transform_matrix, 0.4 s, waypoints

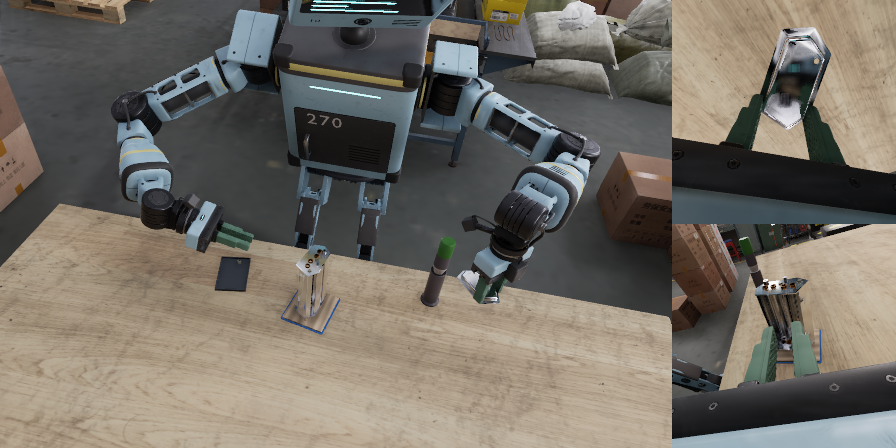R 468 -152 195, 0 97 -24, 100 0 0, 16. L 520 380 236, 0 0 -100, -70 72 0, 43. Base. Camera 1244 134 1007, -73 -8 -67, -18 98 8
right matrix: 0.002 1.000 -0.004 0.468 0.241 0.003 0.970 -0.152 0.970 -0.003 -0.241 0.195; gripper: 0.016
left matrix: -0.716 -0.698 0.000 0.520 -0.698 0.716 0.005 0.380 -0.003 0.004 -1.000 0.236; gripper: 0.043
base: 0.000 0.000 0.000

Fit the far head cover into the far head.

right matrix: 0.001 1.000 -0.003 0.468 0.241 0.003 0.971 -0.153 0.971 -0.002 -0.241 0.195
left matrix: -0.960 -0.280 0.004 0.539 -0.280 0.960 -0.007 0.221 -0.002 -0.008 -1.000 0.229; gripper: 0.034
